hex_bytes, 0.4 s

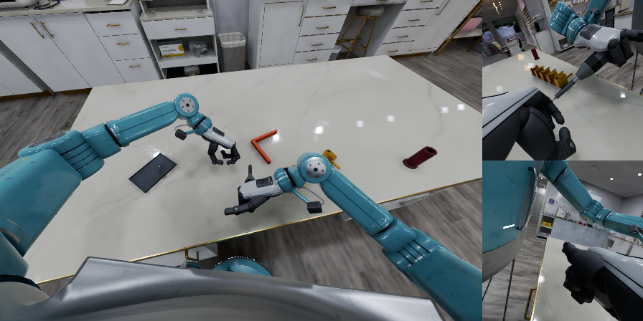R 5 447 125, -33 85 -42, -94 -28 17, 0, tips 54 100 78, 22 32 65, 5 29 63. L -56 469 305, 1 91 -41, -100 -2 -7, 1, tips 18 -35 105, 19 -60 106, 6 -43 71. Base. Camera 533, 0 82 57, 100 0 0

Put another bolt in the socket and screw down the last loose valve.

7FC6A33F95FFA4992EFFF800800800800800800800800800800800800800800800EC080080080080080080080180181B800800800
